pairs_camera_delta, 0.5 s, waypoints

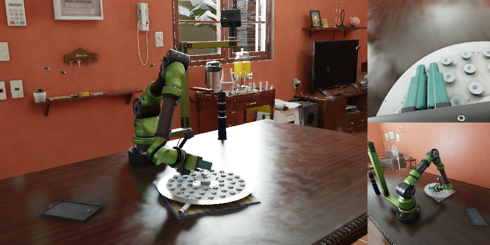R 79 147 1289, 73 25 64, 62 14 -77, 6. Camera 1228, -3 -98 -21

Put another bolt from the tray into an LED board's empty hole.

position x=+0 y=+5 z=+2 grip=-6
